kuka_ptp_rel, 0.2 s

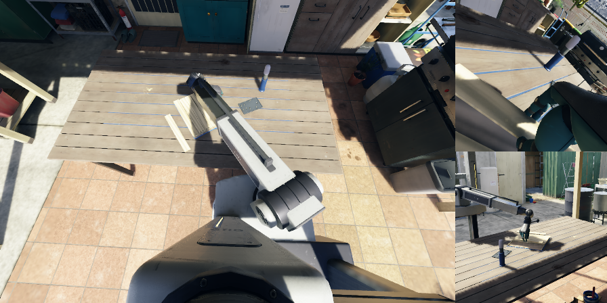R joints -32 77 239 -37 -82 102, 710 278 67, 0 0 -100, 45 -89 0, 32, tips 14 21 122, 24 65 123, 6 70 123, -8 29 63, -17 31 56. Torso joints 690. Base. Camera 10 174 884, 36 1 -93, 3 -100 0

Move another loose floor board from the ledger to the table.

PTP_REL {A1 -0.35, A2 -0.20, A3 -0.3, A4 -0.04, A5 0.10, A6 0.20}
GRIP(16.7)
